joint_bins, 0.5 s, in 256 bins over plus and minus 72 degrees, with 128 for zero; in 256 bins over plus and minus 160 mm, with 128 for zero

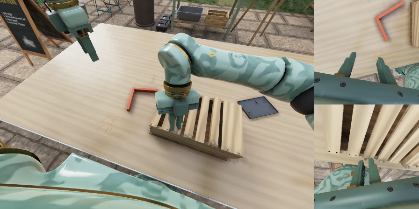R joints 99 6 -86 101 -118 127 25, 351 10 115, -35 -17 -92, 47 -88 -1, 11. L joints 147 66 -115 114 -109 119 -25, 451 331 245, -1 0 -100, -50 -86 1, 49. Torso joints 202. Base. Head 18 57. Camera 195 22 461, 52 17 -84, 31 -95 0

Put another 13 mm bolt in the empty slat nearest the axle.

135 153 134 148 121 123 122 26 129 128 128 128 128 128 128 113 127 128 128 128 128 128
